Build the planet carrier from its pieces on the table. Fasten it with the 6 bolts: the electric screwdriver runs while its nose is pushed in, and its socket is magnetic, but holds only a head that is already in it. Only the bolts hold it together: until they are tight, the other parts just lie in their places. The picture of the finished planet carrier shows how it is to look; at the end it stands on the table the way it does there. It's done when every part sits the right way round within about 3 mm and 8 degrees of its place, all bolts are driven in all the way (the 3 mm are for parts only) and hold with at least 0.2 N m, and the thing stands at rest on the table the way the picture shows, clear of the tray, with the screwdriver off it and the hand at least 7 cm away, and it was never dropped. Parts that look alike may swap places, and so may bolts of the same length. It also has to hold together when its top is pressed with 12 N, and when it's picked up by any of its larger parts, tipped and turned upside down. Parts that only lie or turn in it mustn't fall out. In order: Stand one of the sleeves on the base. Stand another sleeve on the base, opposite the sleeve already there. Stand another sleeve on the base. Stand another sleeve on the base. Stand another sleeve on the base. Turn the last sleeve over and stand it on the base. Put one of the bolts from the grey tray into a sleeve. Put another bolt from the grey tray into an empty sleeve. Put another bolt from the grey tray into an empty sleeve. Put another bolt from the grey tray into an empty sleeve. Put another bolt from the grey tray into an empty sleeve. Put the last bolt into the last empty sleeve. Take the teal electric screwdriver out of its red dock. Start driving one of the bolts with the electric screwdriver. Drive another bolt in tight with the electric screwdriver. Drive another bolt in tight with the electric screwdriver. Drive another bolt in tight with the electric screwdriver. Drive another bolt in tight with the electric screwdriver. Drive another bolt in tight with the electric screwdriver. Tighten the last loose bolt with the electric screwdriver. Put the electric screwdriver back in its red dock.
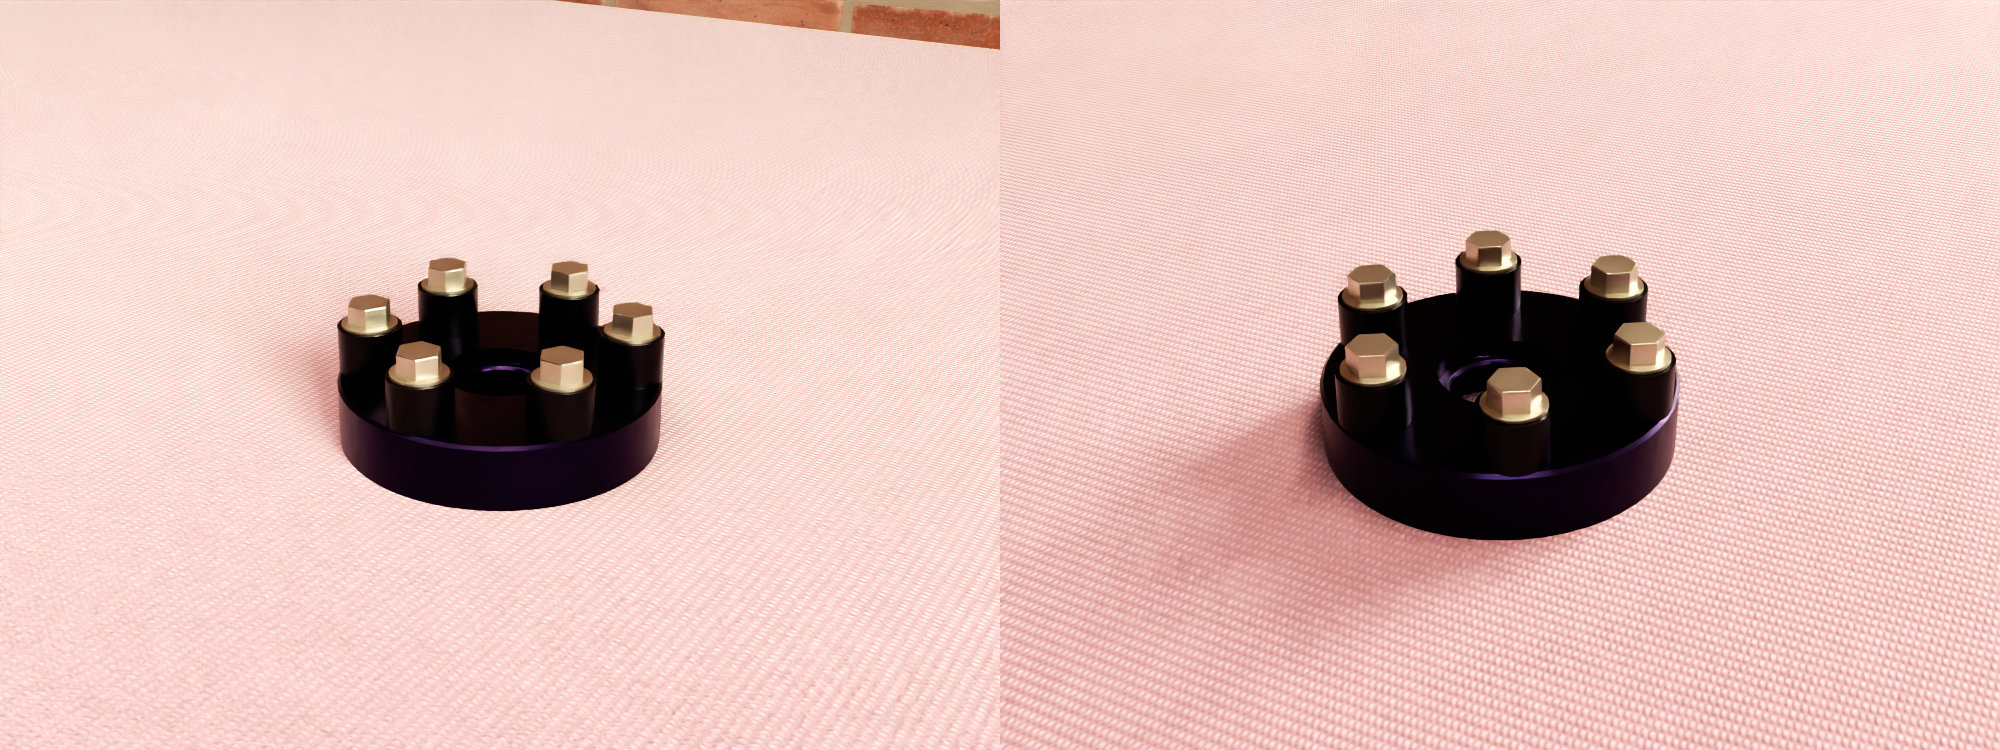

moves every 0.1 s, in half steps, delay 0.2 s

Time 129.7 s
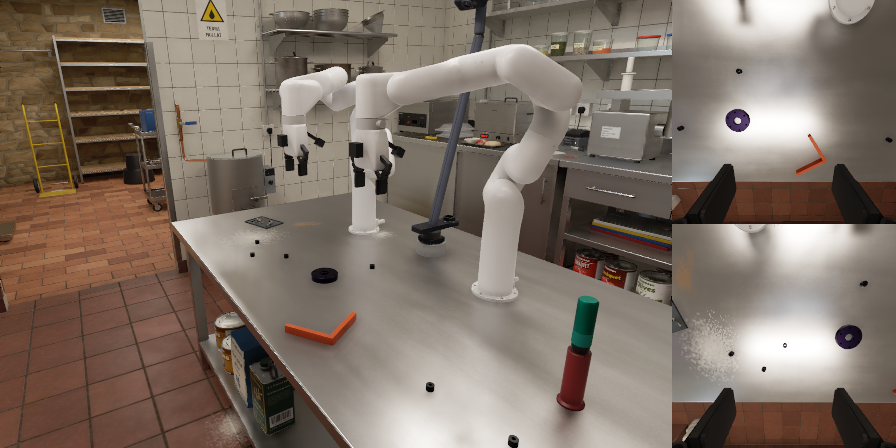C518 R464572613500600500552500414089e514512707 L520569535500600500552500414089e627506528

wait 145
R497506503500504500460 L502502494500496500460
R489514507500514500460 L503508484500486500460
R481524513500524500460 L508516467500476500460
R476528516500532500500 L511526451500468500460
R473532519500536500460 L514536433500464500460
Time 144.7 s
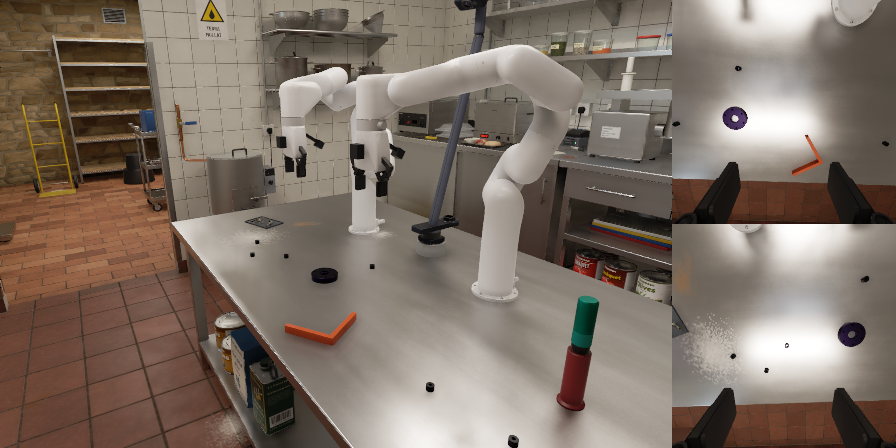C518 R462575615500600500543500410083e515512707 L521571532500600500559500420073e628506529

R471534520500538500460 L517546417500460500466
R473532519500538500466 L518548412500462500500
R475532520500538500500 L520550406500462500500
R475534520499538502500 L522552406500462500500
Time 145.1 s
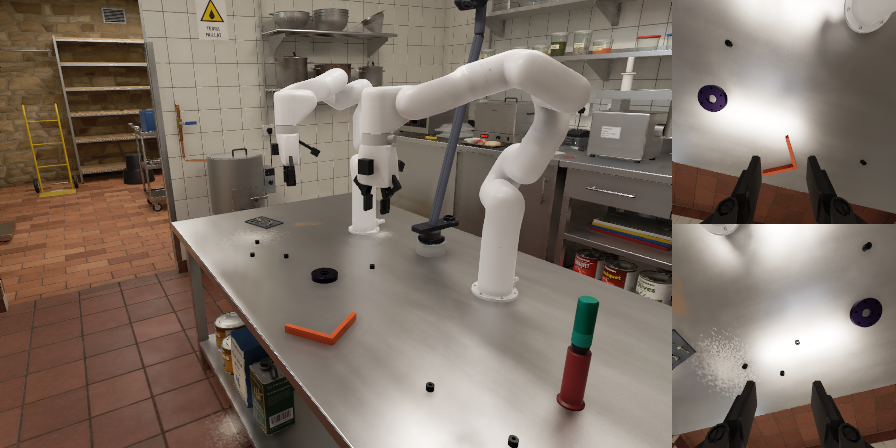C518 R457581618500600500521500402050e517511706 L524578519500600500577500436041e630507529

R473532519499538502500 L523552409499462502500
R473536521500538500500 L522552406499460502500
R473534519498536499500 L519548410498462501500
R471534519500538500500 L518550407498460499500
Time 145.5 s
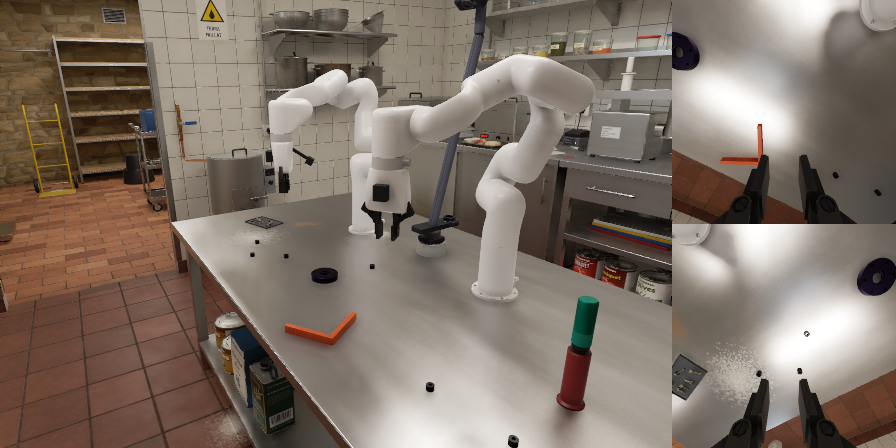C518 R452588622500600501494501400030e519510704 L529589499500600500591500459030e629507530

R471534519500538500500 L517550409500462500500
R471534520499538502500 L516550407500462500500
R473532521499538502500 L517548409498462501500
R476532518500538500500 L518548412498462501500
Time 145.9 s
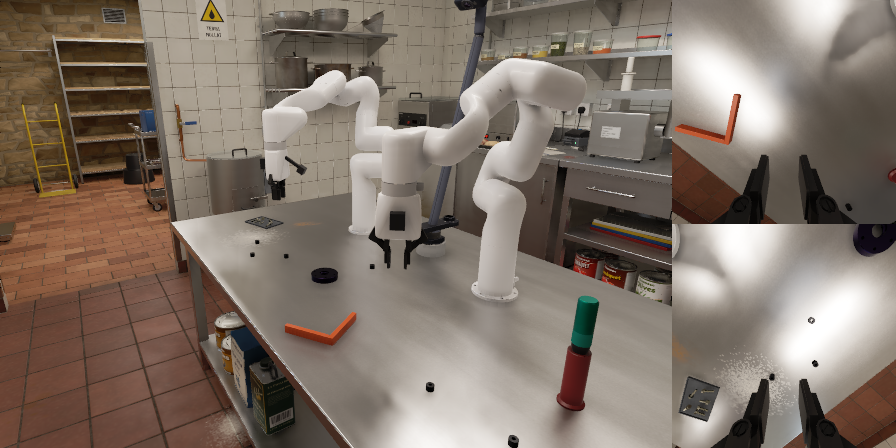C518 R446595626501600500467500406030e519508699 L533599480500600501599500486030e622505530

R476534518500538500500 L521550410500460500500
R473536519500538500500 L519552410500460500500
R474534517499536502500 L518554412498462501500
R474534517499538502500 L520558414498462501500
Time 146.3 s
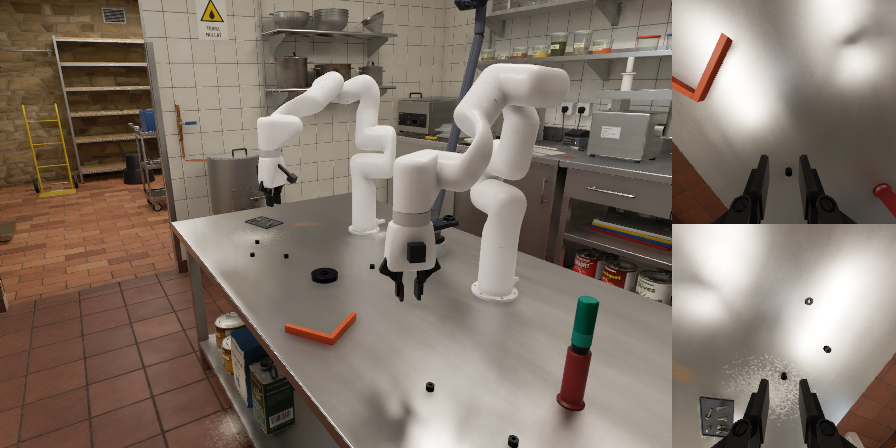C518 R441602630500600500442501418030e519506694 L537610461501600501599499515030e610504527

R476534518500538500500 L520560414498462501500
R475534520500538500500 L518560420498462499500
R476534518499536502500 L516564432500462500500
R475536520499538502500 L509560448499466502500
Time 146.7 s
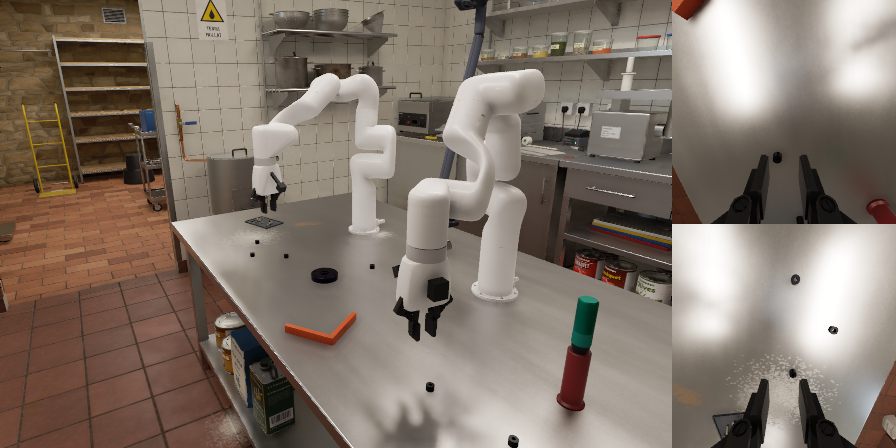C518 R435610634500600500420501440030e517505684 L542623441501600500589499545030e588509519

R476538518500538500500 L507554464498472501500
R476538516500538500500 L503544478498482501500
R476538516500538500500 L503532490
R476534516499538502500 L501516498
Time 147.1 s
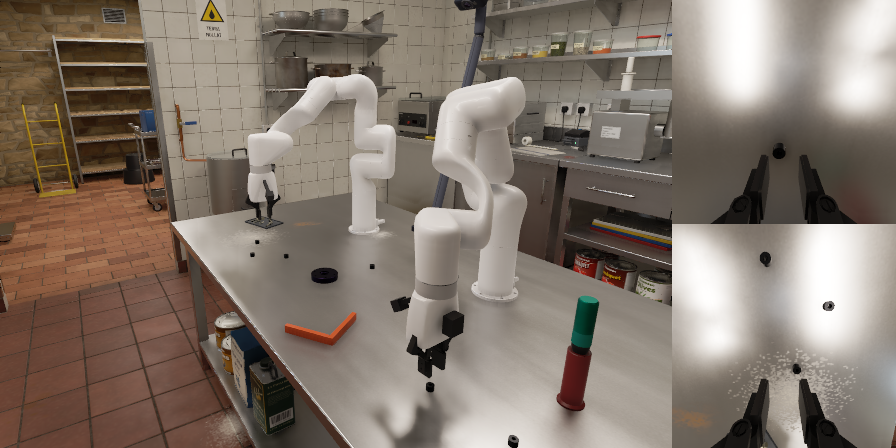C518 R430617637501600500408501461030e514505678 L544634433500600500579500561030e580514514

R479536515499536502500
R480540517499538502500 L499504502
R481542515500538500500e479516437
R482540511500532500500
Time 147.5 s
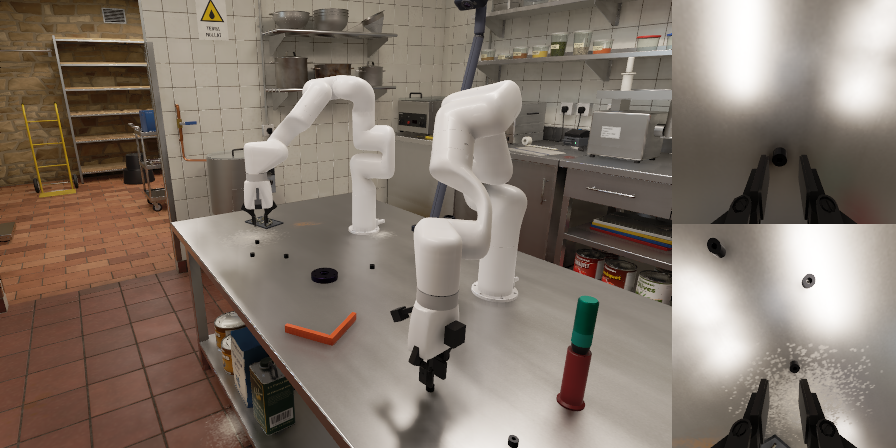C518 R425624640500600500401500487030e511506667 L545637432500600500578500563030e577516512

R485542508500526500500
R488540507499518502500
R495534503500508500500
R499520504
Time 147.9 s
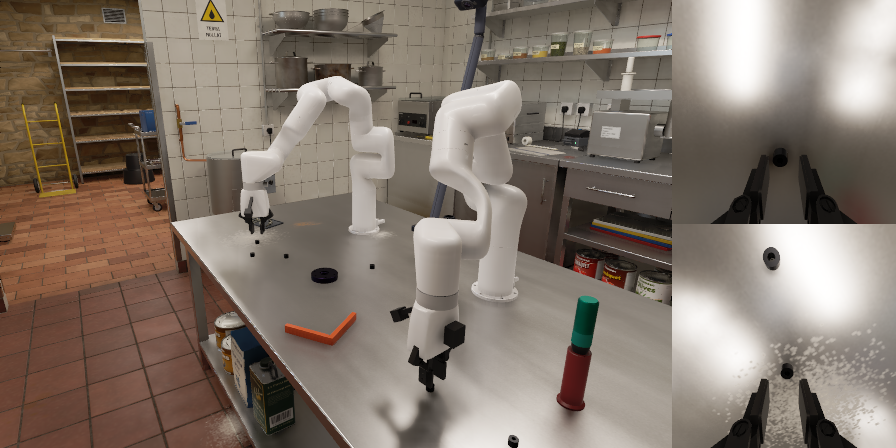C518 R422633643501600500400501510030e506510654 L544637432500600499578500562030e577516512

hold
R500502500
hold
hold
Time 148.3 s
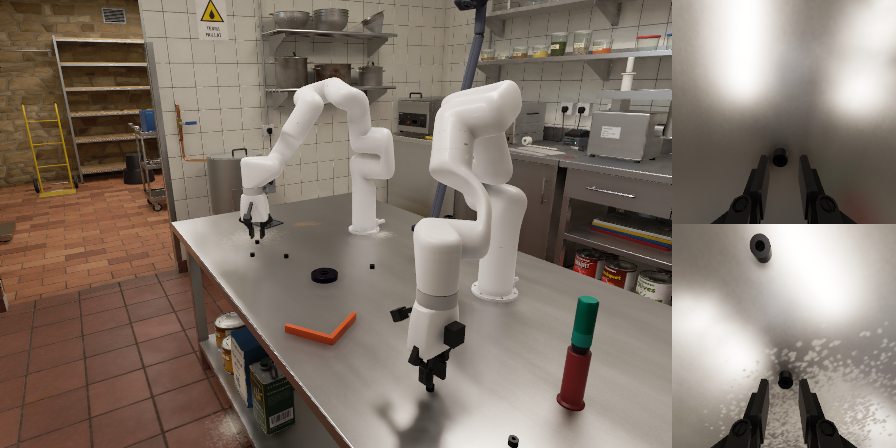C518 R421637643501600500401501512030e503512651 L544637432500600500578500562030e577516512

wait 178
L498502499
L495508496
L493514496
L495518496
L499518498
L501514498
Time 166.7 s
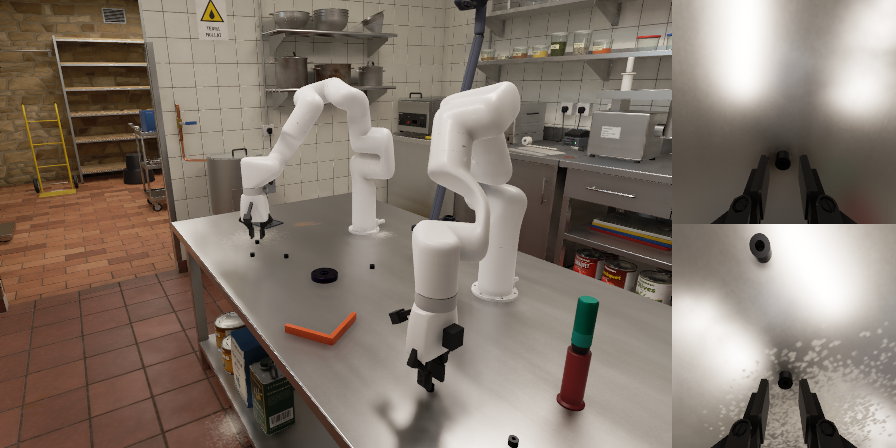C518 R421637643501600500401501512030e503512651 L543639432500600500578500562030e575517511

L502508501
L500504500
hold
hold
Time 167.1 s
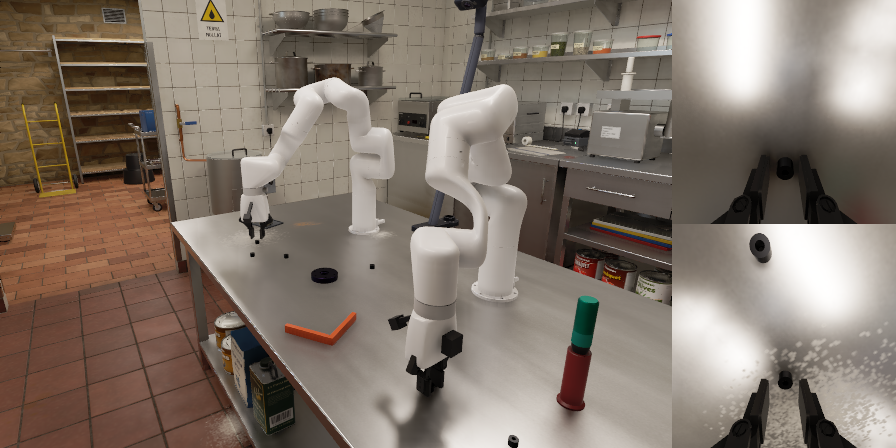C518 R421637643501600500401501512030e503512651 L543642432500600500578500562030e574518510

L500500500500500500470
hold
hold
hold
hold
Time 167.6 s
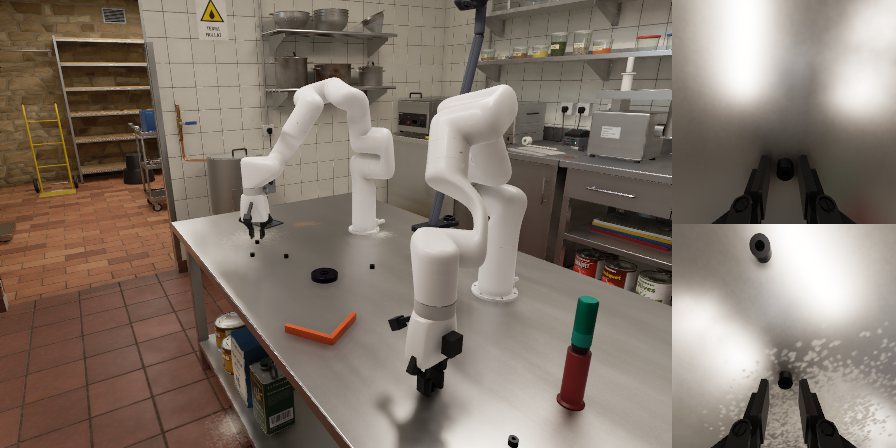C518 R421637643501600500401501512030e503512651 L543642432500600500578500562025e574518510

hold
hold
hold
hold
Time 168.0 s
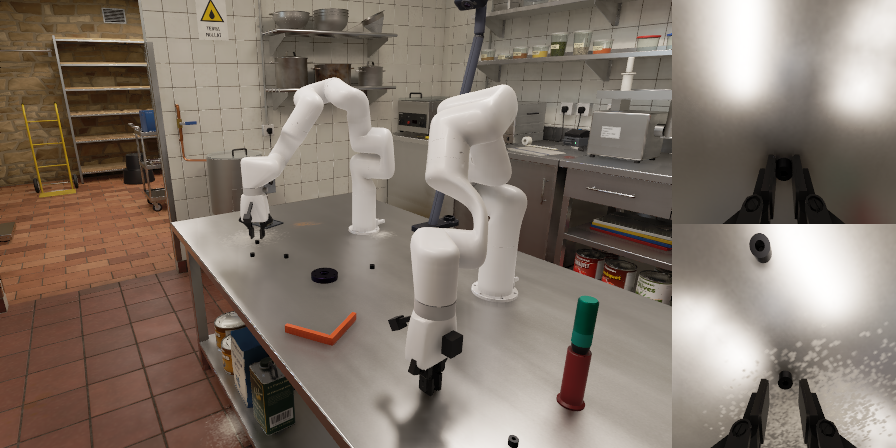C518 R421637643501600500401501512030e503512651 L543642432500600500578500562016e574518510

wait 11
L500490500
L500478500
L495460509e516482524
L490448526
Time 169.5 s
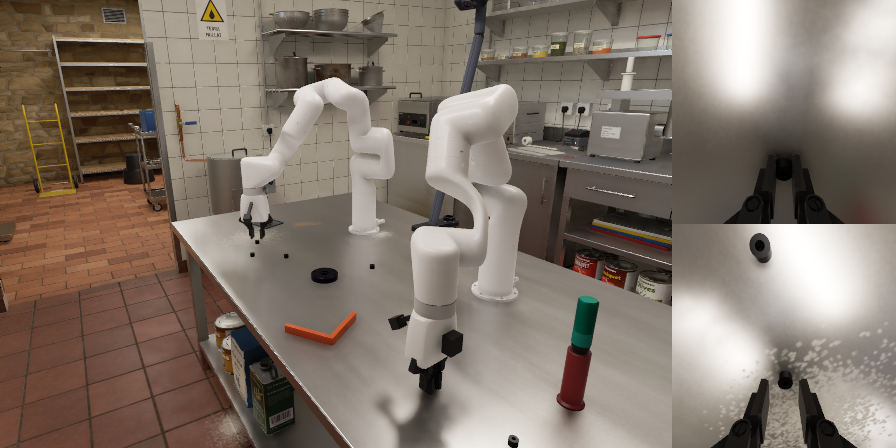C518 R421637643501600500401501512030e503512651 L543640432500600499578501562015e574518510

L480444552
L474454580
L466470598
L462478605
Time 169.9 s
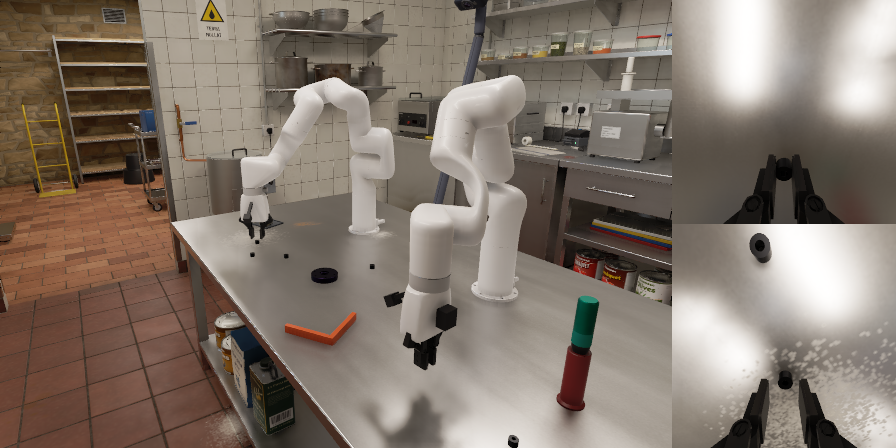C518 R421637643501600500401501512030e503512651 L541630439499600499578501562015e581512516

L463484608
L464492606
L462494604
L463498608
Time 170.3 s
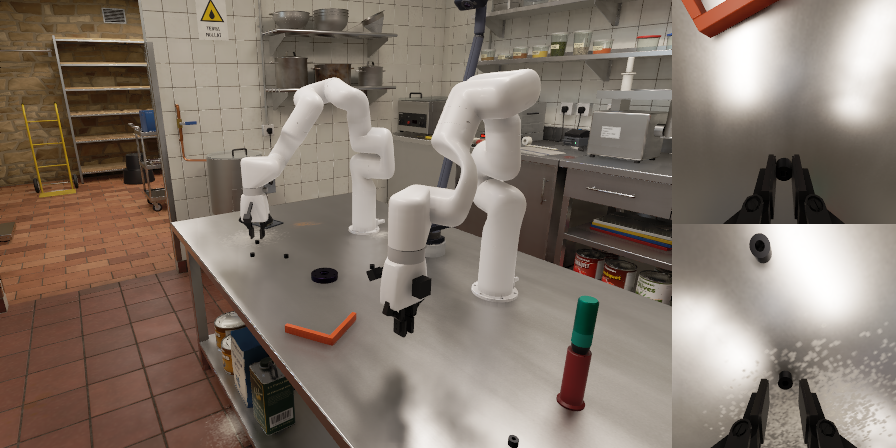C518 R421637643501600500401501512030e503512651 L533626461500600499578501562015e592507524

L463498608
L464500610
L466500605
L466502605
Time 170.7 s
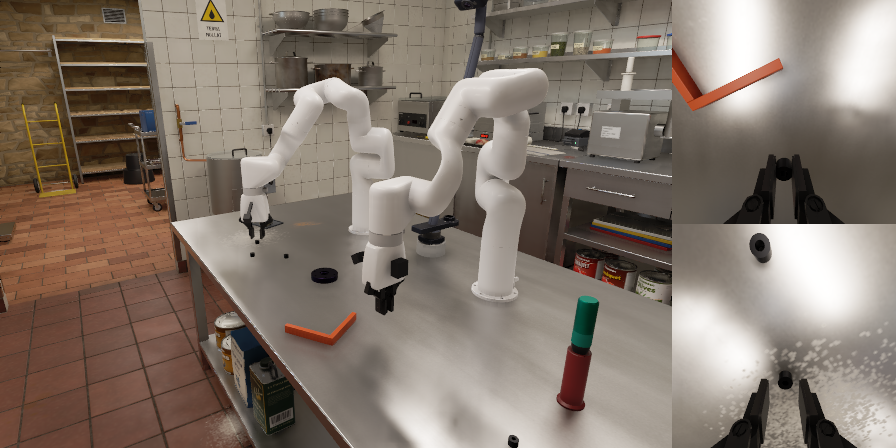C518 R422637643501600500401501512030e503512651 L524625486500600499578501563015e600505528

L464500606
L463498608
L464498606
L463500608
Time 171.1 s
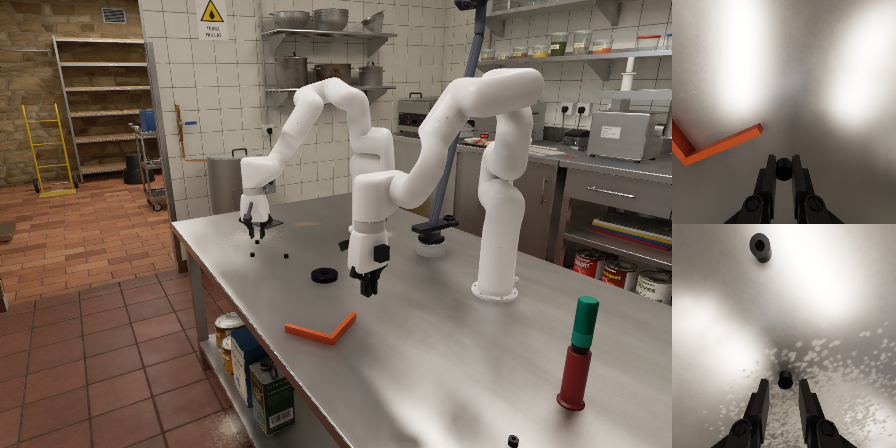C518 R421637643501600500401501512030e503512651 L517626505500600499578501562015e600505530

L466502607
L463500610
L463502608
L462502612
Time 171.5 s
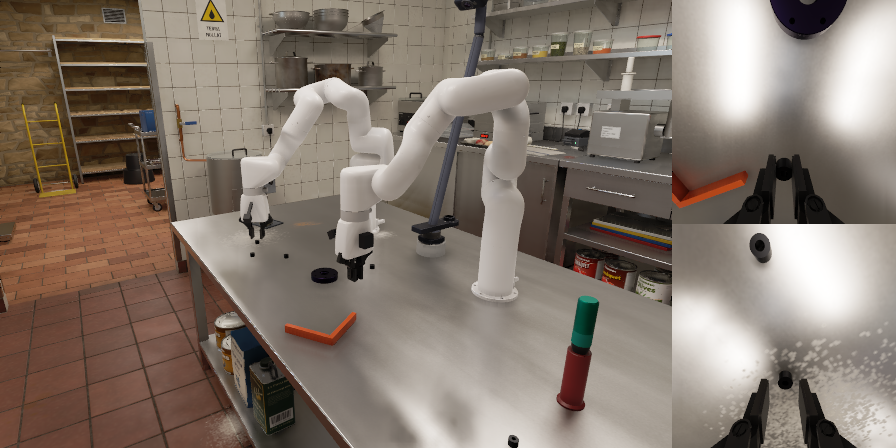C518 R421637643501600500401501512030e503512651 L508626530500600499578501562015e595505534

L466508607
L460508605e460514536
L462512597
L468516584
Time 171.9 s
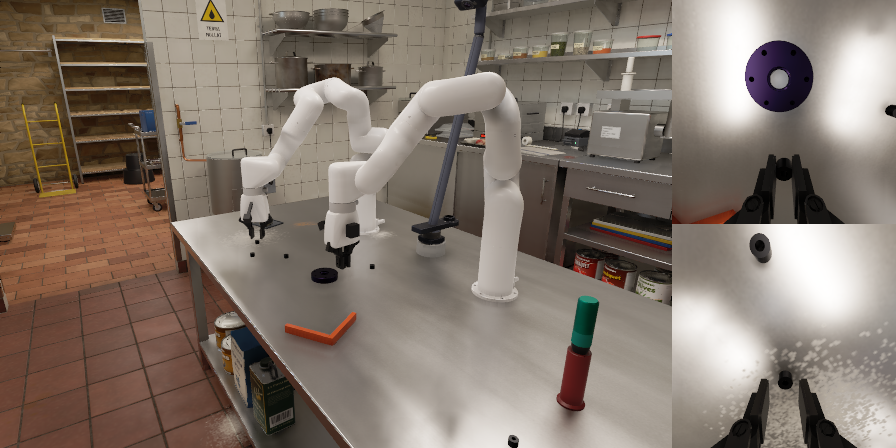C518 R421637643501600500401501512030e503512651 L500627553500600499578500562015e587508541

L476528564
L484536547
L491536522
L494528506
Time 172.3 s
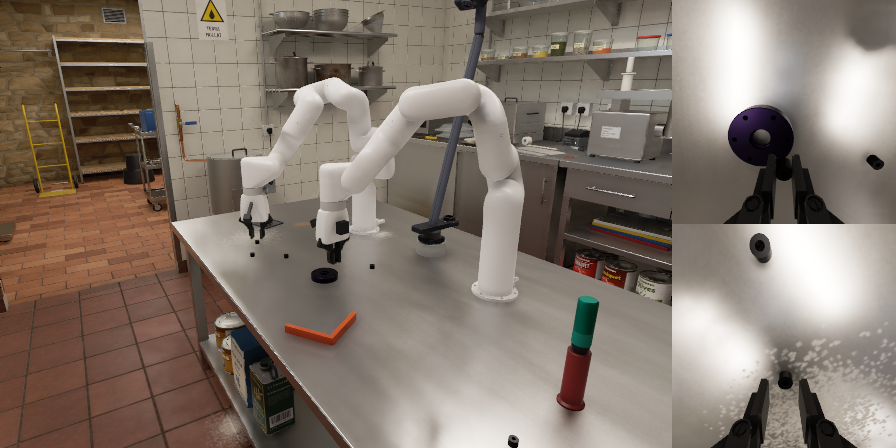C518 R421637643501600500401501512030e503512651 L495632568500600499578500562015e579512547

L498520501
hold
hold
hold
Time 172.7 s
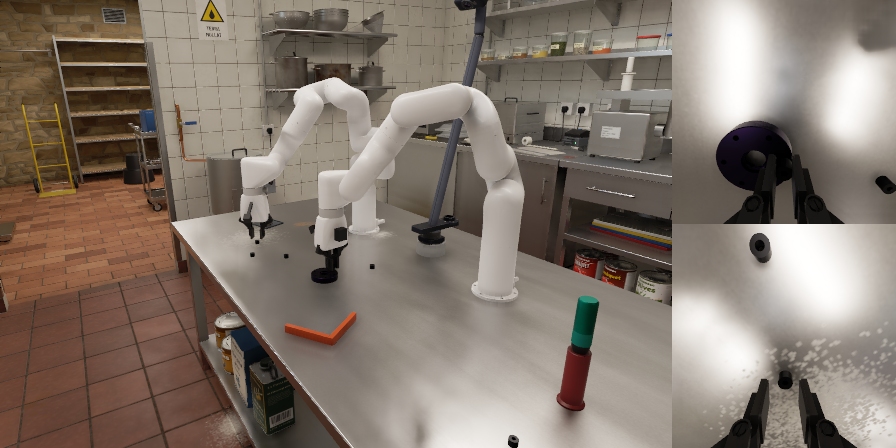C518 R421637643501600500401501512030e503512651 L494636569500600500578501562015e576513548

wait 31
L502502501
L502504499
L502504499
L502504501
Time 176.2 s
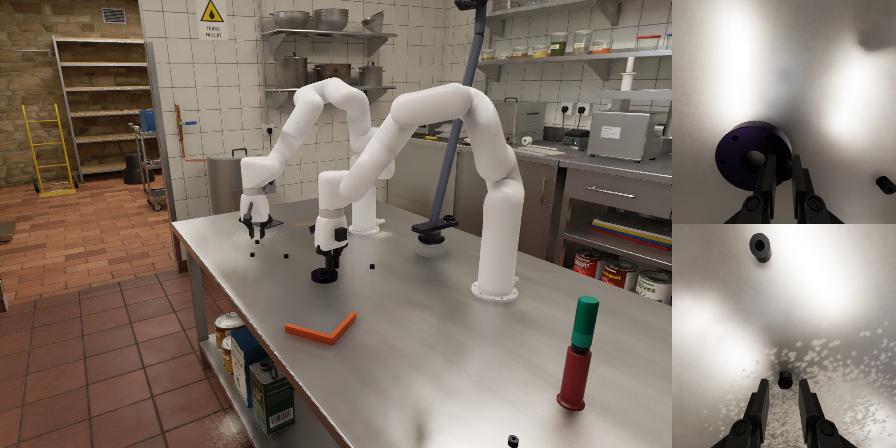C518 R421637643501600500401501512030e503512651 L494637569500600500578501562015e576513548

L500504500
L500504500500500500514
hold
hold
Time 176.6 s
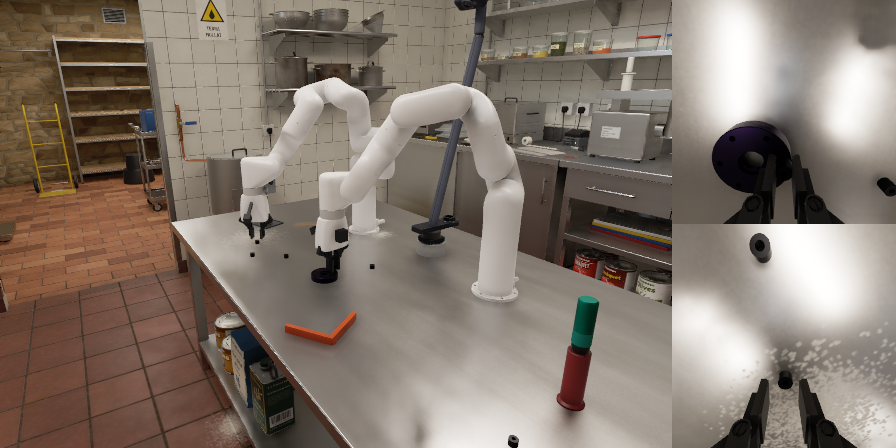C518 R421637643501600500401501512030e503512651 L494638569500600500578501562015e576514548

hold
hold
hold
hold
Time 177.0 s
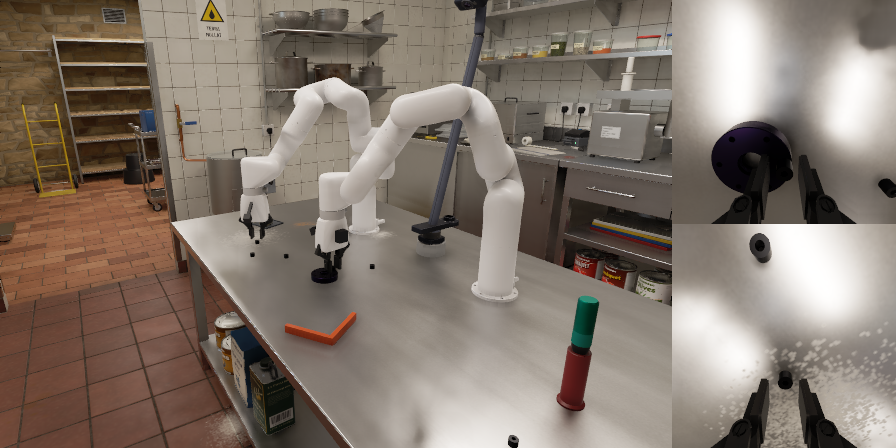C518 R421637643501600500401501512030e503512651 L494638568500600500578501562030e576514548

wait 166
L500498500
L500486500
L502470501
L509454505
L526448510
L554454521
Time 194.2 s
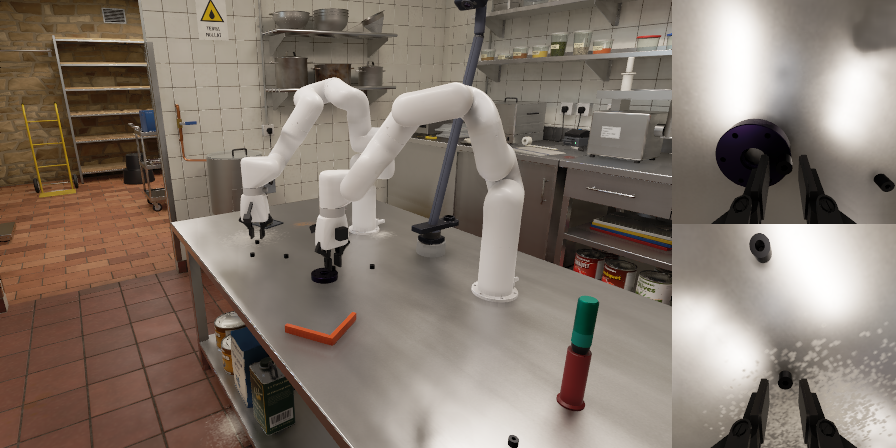C518 R421637643501600500401501512030e503512651 L494635568499600500578501562030e577513547

L579472528
L596490535
L596502533
L587522529
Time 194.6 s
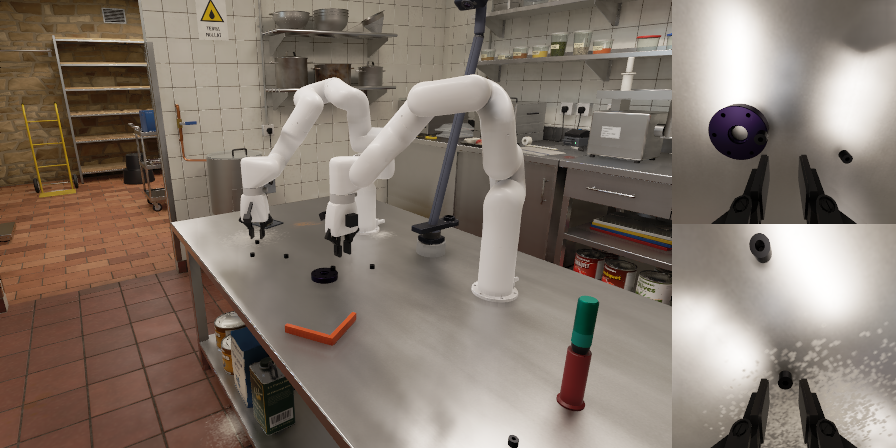C518 R421637643501600500401501512030e503512651 L507626574499600500578501562029e592506542

L576534525501500498500
L549542517
L522540509
L511536505
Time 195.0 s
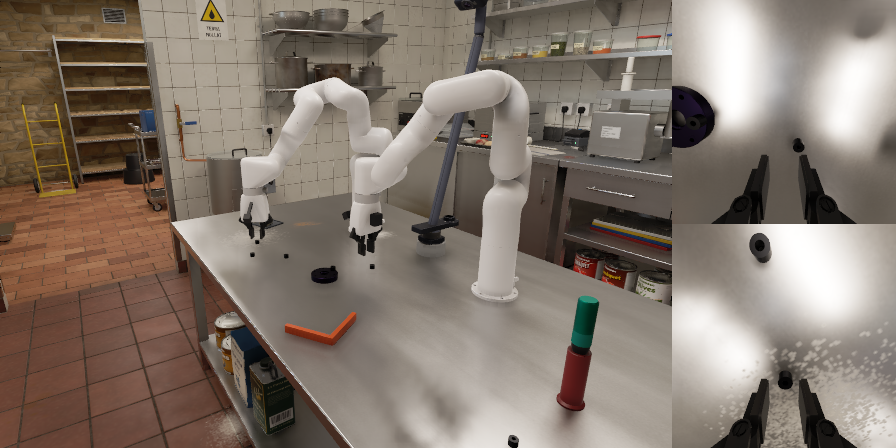C518 R421637643501600500401501512030e503512651 L523629579500600500578501562029e597505541

L506526502
L500514500
hold
hold
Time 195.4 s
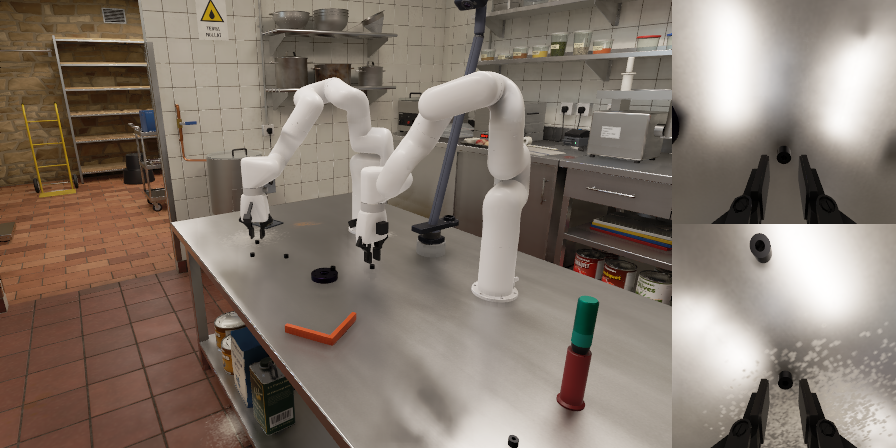C518 R422637643501600500401501512030e503512651 L526636580500600500578500562030e594506544

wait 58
L500502500
L500508500
L500516500
L500520500
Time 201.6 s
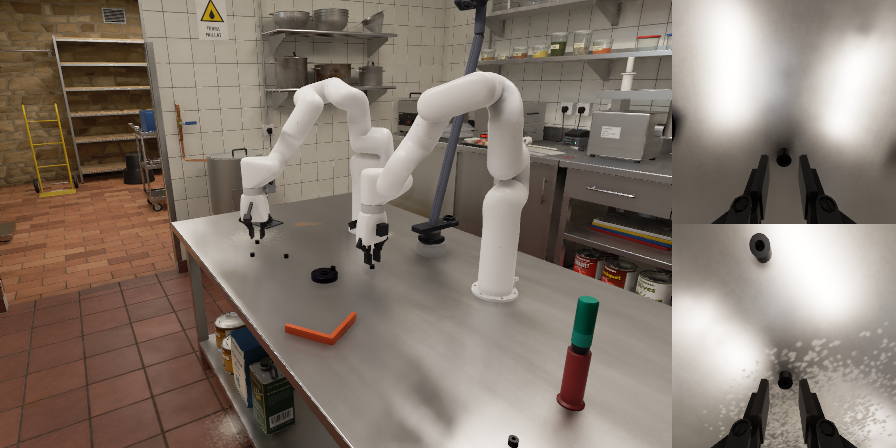C518 R421637643501600500401501512030e503512651 L526637580500600500578500562029e593506544

L499516502
L499512502
L499508502
hold
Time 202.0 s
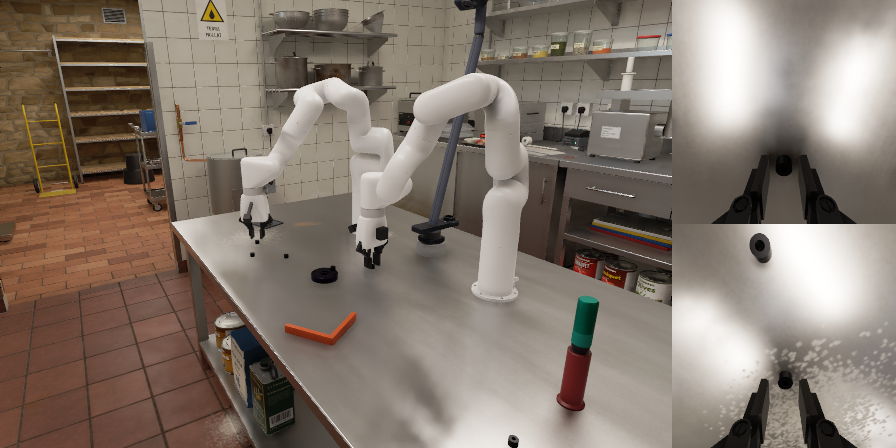C518 R421637643501600500401501512030e503512651 L526641580500600500578500562030e591507545

hold
L500500500500500500470
hold
hold
hold
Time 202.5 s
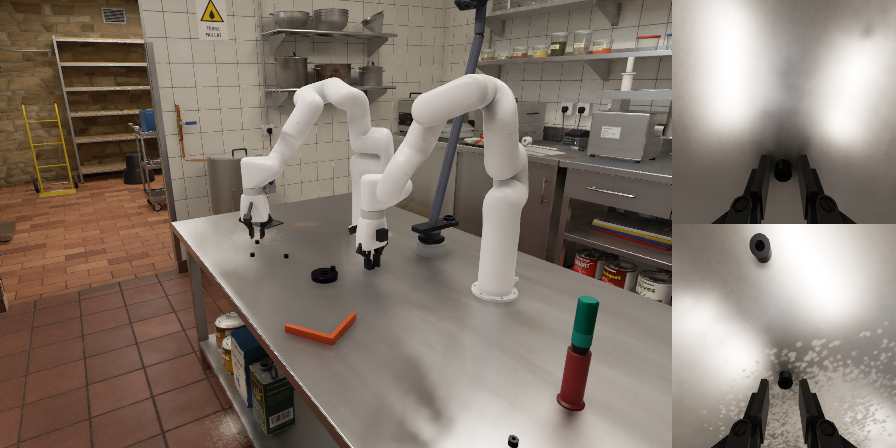C518 R421637643501600500401501512030e503512651 L526642581500600500578500562030e590508546

hold
hold
hold
hold
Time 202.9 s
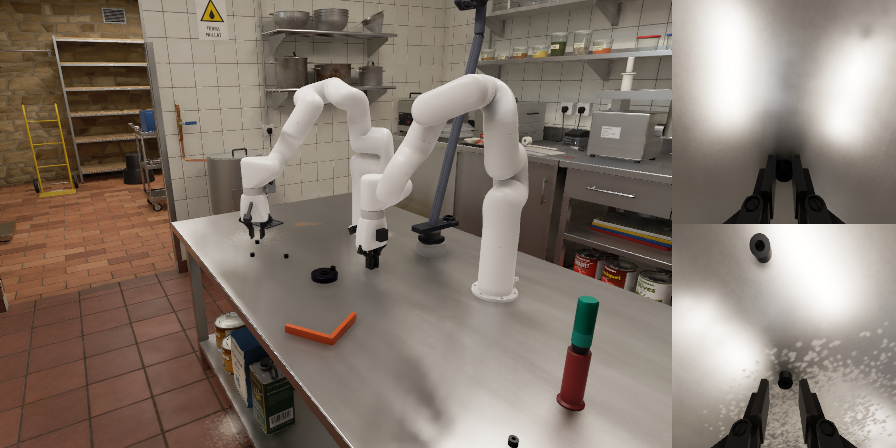C518 R421637643501600500401501512030e503512651 L526642581500600500578500562016e590508546

hold
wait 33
L500490500
L500476500
L490454497
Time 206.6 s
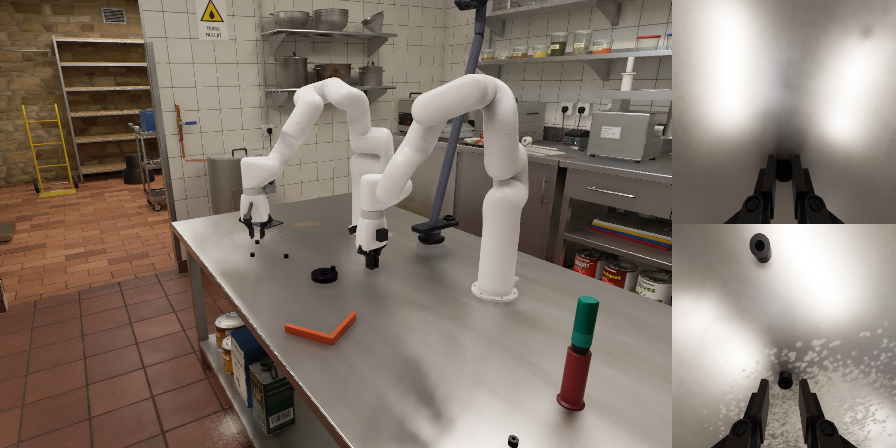C518 R421637643501600500401501512030e503512651 L526642581500600500578500562015e590508546

L481438492
L454432480
L429444464
L405460455
